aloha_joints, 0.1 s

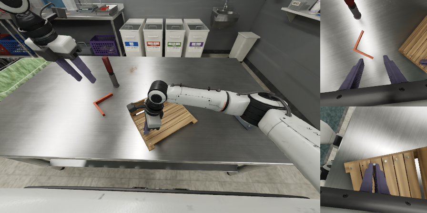R joints 70 11 -86 93 76 -78 -23, 388 79 39, -6 25 -97, 97 24 0, 6. L joints 99 60 -82 96 91 -95 26, 514 329 255, 20 -4 -98, -17 -98 1, 56. Torso joints 327. Base. Head 2 51. Camera 146 2 531, 63 2 -78, 3 -100 0
[1.736, 1.041, -1.424, 1.670, 1.595, -1.662, 0.461, 0.44, 1.225, 0.186, -1.497, 1.628, 1.329, -1.360, -0.397, 0.05, 0.327, 0.000, 0.000, 0.000, 0.029, 0.888]

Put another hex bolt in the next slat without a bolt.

[1.736, 1.041, -1.424, 1.670, 1.595, -1.662, 0.461, 0.44, 1.218, 0.185, -1.500, 1.621, 1.322, -1.353, -0.404, 0.00, 0.327, 0.000, 0.000, 0.000, 0.028, 0.888]
